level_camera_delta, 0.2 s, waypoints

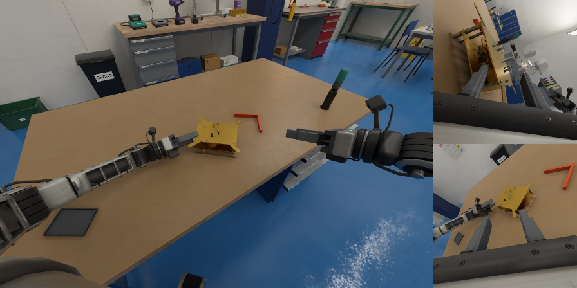R 208 277 317, -68 34 65, 73 40 55, 50. L -88 426 464, 87 -1 49, 27 -83 -49, 58. Base. Head 14 45. Camera 508, 0 71 71, 100 0 0

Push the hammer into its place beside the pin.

R500500500500500500500 L507500503500500500500
